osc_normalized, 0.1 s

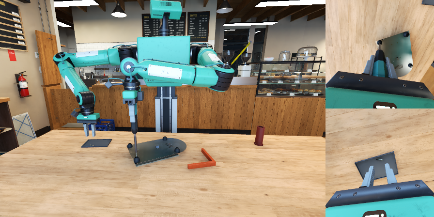R 356 -405 76, 1 0 -100, 0 -100 0, 29. L 525 -98 232, -1 0 -100, -100 -1 1, 28. Base. Camera 1146 82 431, -97 -9 -24, -9 100 -1

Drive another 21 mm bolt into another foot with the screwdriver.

[0.000, 0.000, 0.000, 0.000, 0.000, 0.000, 0.47, 0.000, 0.000, -0.012, 0.000, 0.000, 0.000, 1.00, 0.000, 0.000, 0.000]
